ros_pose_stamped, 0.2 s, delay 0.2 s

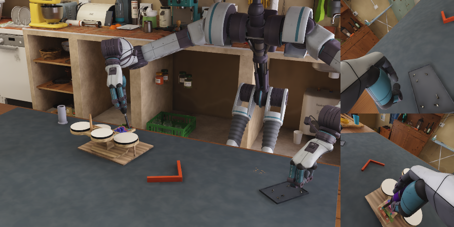R 646 -426 953, -10 17 -98, 94 33 -4, 25, tips 22 37 153, 33 80 154, 10 83 153. L 781 362 830, 0 0 -100, -91 42 0, 0, tips 24 -44 134, 27 -72 136, 9 -54 93. Base. Camera 2017 472 1547, -84 -41 -37, -44 90 0
right_pose: {position: {x: 0.6461, y: -0.4255, z: 0.9534}, orientation: {x: -0.576, y: -0.811, z: -0.040, w: 0.093}}
right_gripper: {position: 0.0246}
right_thumb: {thumb_x: 0.0221, thumb_y: 0.0366, thumb_z: 0.1527}
right_index: {index_x: 0.0334, index_y: 0.0799, index_z: 0.1540}
right_middle: {middle_x: 0.0096, middle_y: 0.0833, middle_z: 0.1531}
left_pose: {position: {x: 0.7814, y: 0.3616, z: 0.8299}, orientation: {x: 0.536, y: -0.844, z: 0.001, w: 0.001}}
left_gripper: {position: 0.0000}
left_thumb: {thumb_x: 0.0245, thumb_y: -0.0442, thumb_z: 0.1338}
left_index: {index_x: 0.0269, index_y: -0.0722, index_z: 0.1357}
left_middle: {middle_x: 0.0085, middle_y: -0.0543, middle_z: 0.0925}
base: {forward: 0.0000, left: 0.0000, turn_left: 0.000}

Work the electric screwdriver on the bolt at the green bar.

right_pose: {position: {x: 0.6464, y: -0.4240, z: 0.9571}, orientation: {x: -0.668, y: -0.737, z: -0.031, w: 0.100}}
right_gripper: {position: 0.0098}
right_thumb: {thumb_x: 0.0231, thumb_y: 0.0625, thumb_z: 0.1437}
right_index: {index_x: 0.0313, index_y: 0.0717, index_z: 0.1519}
right_middle: {middle_x: 0.0082, middle_y: 0.0671, middle_z: 0.1468}
left_pose: {position: {x: 0.7808, y: 0.3621, z: 0.8302}, orientation: {x: 0.536, y: -0.844, z: 0.001, w: 0.000}}
left_thumb: {thumb_x: 0.0244, thumb_y: -0.0443, thumb_z: 0.1338}
left_index: {index_x: 0.0268, index_y: -0.0722, index_z: 0.1357}
left_middle: {middle_x: 0.0085, middle_y: -0.0544, middle_z: 0.0926}
base: {forward: -0.0002, left: 0.0000, turn_left: 0.000}
